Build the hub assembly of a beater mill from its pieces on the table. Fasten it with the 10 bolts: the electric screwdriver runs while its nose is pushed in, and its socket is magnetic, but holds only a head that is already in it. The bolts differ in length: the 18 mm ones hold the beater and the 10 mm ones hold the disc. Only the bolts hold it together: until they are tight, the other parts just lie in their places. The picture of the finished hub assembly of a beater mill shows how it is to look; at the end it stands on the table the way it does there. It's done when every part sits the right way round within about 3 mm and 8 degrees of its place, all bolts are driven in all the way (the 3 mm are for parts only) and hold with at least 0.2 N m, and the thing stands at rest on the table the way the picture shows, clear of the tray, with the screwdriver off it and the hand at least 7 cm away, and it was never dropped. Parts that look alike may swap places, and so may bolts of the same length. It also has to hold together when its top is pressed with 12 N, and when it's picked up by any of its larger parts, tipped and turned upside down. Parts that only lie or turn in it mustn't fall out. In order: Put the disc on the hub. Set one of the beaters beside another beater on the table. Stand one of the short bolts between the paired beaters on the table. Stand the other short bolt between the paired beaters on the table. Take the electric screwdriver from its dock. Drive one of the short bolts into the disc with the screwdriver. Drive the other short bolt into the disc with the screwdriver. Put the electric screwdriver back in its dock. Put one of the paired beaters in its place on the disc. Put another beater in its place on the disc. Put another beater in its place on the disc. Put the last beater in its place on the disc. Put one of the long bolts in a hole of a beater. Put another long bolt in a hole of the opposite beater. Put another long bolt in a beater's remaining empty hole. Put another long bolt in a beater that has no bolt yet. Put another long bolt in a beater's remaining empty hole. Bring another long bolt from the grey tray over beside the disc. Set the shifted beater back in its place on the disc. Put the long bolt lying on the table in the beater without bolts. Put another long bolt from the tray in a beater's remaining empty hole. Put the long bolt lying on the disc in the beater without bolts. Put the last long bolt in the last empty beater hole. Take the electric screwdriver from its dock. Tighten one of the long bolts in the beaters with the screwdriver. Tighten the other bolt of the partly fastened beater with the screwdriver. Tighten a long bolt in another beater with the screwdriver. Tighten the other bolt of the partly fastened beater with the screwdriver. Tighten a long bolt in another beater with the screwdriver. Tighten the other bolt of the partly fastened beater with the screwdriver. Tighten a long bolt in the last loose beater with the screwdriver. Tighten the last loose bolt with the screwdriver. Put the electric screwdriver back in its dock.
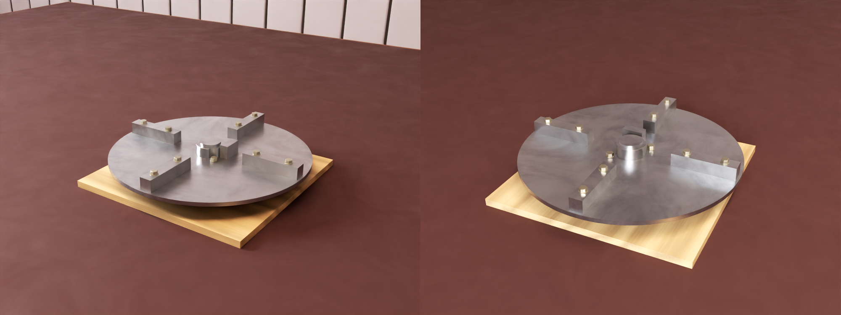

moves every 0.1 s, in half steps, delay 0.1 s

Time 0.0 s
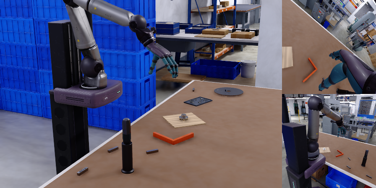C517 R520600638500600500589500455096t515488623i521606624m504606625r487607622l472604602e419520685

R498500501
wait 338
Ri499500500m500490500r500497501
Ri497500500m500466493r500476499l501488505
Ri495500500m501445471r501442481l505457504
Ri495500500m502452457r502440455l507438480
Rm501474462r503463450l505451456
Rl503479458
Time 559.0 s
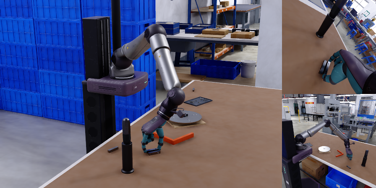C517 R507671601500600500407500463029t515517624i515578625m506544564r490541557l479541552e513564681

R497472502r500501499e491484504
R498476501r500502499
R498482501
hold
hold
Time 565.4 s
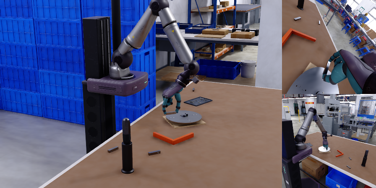C517 R533660683499600498405499468029t515517625i515578625m506545563r490543556l478542551e520535726

R507518524
R504516517
R501512509t501515498
R498506504
hold
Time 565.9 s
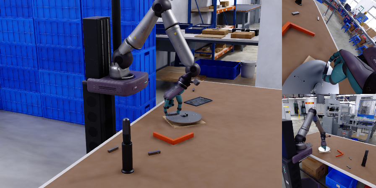C517 R535664689500600498405499469029t515517625i515578625m506545563r490543556l478542551e522537727

hold
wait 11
Rt502515497
hold
hold
hold
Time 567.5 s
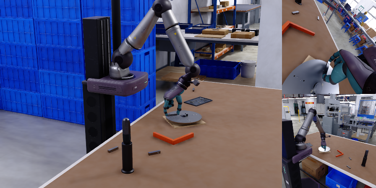C517 R534664689500600498405499469029t515517624i515578625m506545563r490543556l478542551e523537727

Rt500514498
hold
hold
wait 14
R497500499
R497506499
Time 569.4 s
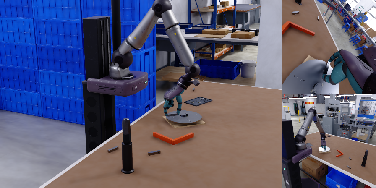C517 R534664689500600498405499469029t515517624i515578625m506545563r490543556l478542551e523537727

R498510497499500498500
R499512498
R499512498
hold
R497506499
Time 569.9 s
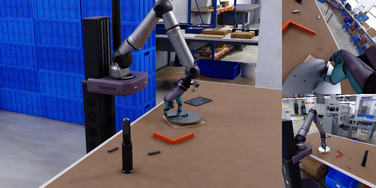C517 R534666688500600498405499469029t515517624i515578625m506545563r490543556l478542551e524538726

hold
hold
hold
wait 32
Rt501511499i501489499
Rt500504500i500496500
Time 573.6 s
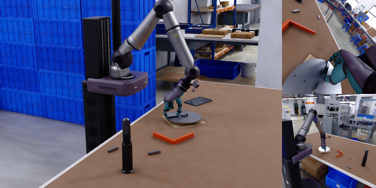C517 R534667688500600498405500469029t515517624i515578625m506545563r490543556l478542551e524539726

Rt500499500i500501500
Rt500498500i500502500
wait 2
Rt500497500i500503500
Rt500496500
Ri500501500
Rt500497500
Rt500495500i500502500m500499503r500499502l500499501
Ri500502500m500499506r500497503l500500503
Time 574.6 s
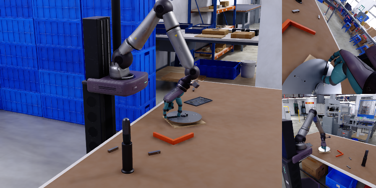C517 R534667688500600498405500469037t515511624i515582626m506545563r490543556l478542551e524539726

Rt501496500r500499505l500499504
R500492500m500500506r500499503
R502482499m500500506r500500502l501498505
R508466497t500501500r500499505l501498503
R512454497t499502500l501499503
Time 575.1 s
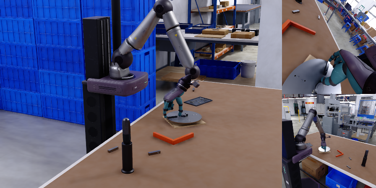C517 R535666688500600498405500469042t515507625i515584626m506543571r490541561l478540556e524538726

R517448493m500500501r500500504l500500502
R518450491t500502500
R515462490r500500501
R510474493
hold
